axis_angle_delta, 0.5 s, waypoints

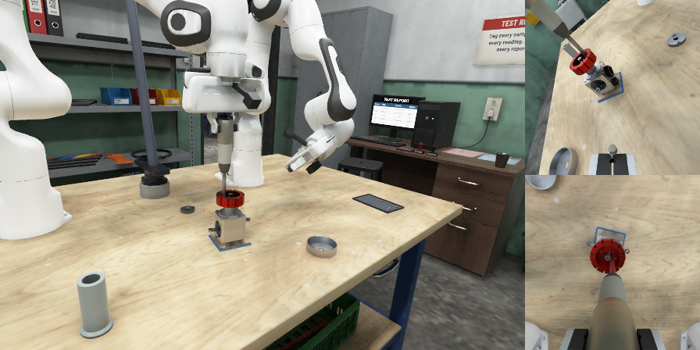R 415 7 291, -1 0 -100, 0 -100 0, 37. L 392 270 151, 0 -91 -42, -81 25 -53, 2. Camera 1004 -402 389, -71 64 -28, 66 75 5

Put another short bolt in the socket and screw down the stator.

right position: 0.0 0.0 -0.3; rotation: 0.51 -0.85 -0.16 0.3; gripper: 0.0
left position: -2.6 -8.4 1.2; rotation: -0.40 0.87 0.29 34.7; gripper: 0.0
